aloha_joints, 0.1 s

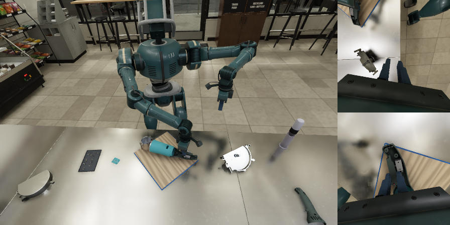R joints 77 -7 -102 50 -93 74 -1, 516 59 817, 1 -1 -100, 86 -51 1, 16. L joints 114 65 -110 116 -80 88 -71, 399 289 1021, -1 0 -100, -87 49 0, 20. Torso joints 409. Base. Camera 1051 -69 1618, -74 7 -67, 14 99 -6
[1.996, 1.137, -1.923, 2.020, -1.392, 1.531, -1.237, 0.18, 1.344, -0.114, -1.786, 0.870, -1.630, 1.283, -0.019, 0.15, 0.409, 0.000, 0.000, 0.000]

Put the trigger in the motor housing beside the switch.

[1.996, 1.136, -1.924, 2.019, -1.392, 1.531, -1.238, 0.18, 1.340, -0.113, -1.787, 0.869, -1.633, 1.276, -0.020, 0.00, 0.409, 0.000, 0.000, 0.000]
